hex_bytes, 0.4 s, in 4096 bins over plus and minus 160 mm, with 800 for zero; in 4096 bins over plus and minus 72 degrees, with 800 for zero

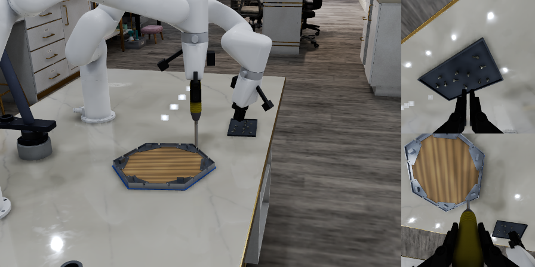R -21 419 1290, -1 100 -1, -1 1 100, 34. L 125 560 1481, -21 96 18, -66 0 -75, 5. Camera 620, -1 39 92, 100 2 0

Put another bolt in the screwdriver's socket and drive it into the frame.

8008048008008007FFFEF7F98008067FB7FD7FFEA3
